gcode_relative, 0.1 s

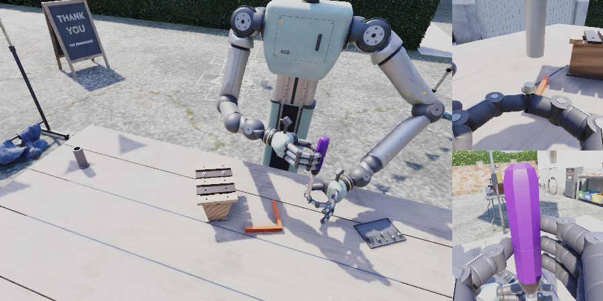R 529 136 306, 34 94 0, 94 -34 0, 21, tips 0 -21 145, 23 18 146, 0 17 146, -23 18 146. L 530 152 118, 70 -70 -9, -71 -70 -9, 0, tips 0 9 129, 23 -77 145, 0 -8 130, -23 -78 145. Base. Camera 1213 66 807, -75 -24 -61, -33 94 3

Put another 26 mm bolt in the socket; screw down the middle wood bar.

T1 G91 G1 X0.7 Y-0.6 Z-1.1 A0.0 B0.0 C0.0 S5.9
T2 G91 G1 X0.6 Y-3.0 Z1.6 A-1.7 B0.4 C0.2 S0.0
